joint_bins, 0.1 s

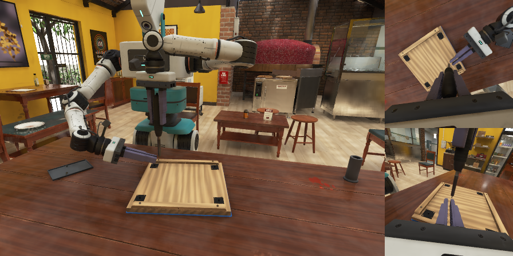R joints 53 14 -76 60 -49 64 -97, 415 125 80, -36 87 -34, 92 39 1, 7. L joints 96 40 -86 110 -82 97 60, 412 151 234, -2 0 -100, -19 -98 0, 30. Torso joints 365. Base. Camera 1078 443 440, -92 -23 -31, -24 97 1

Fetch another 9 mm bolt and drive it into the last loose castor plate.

133 137 126 137 121 129 124 20 126 124 127 116 124 128 103 0 128 128 128 128
